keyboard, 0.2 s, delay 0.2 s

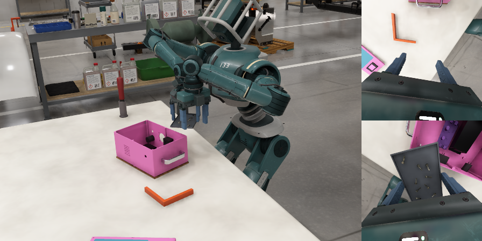R -11 654 1641, 0 100 0, -97 0 26, 96. L 22 565 1367, 0 100 0, 86 0 51, 77. Base. Camera 833, -2 38 93, 100 5 0

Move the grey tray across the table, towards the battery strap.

R> x10 B 0 32 -1.0
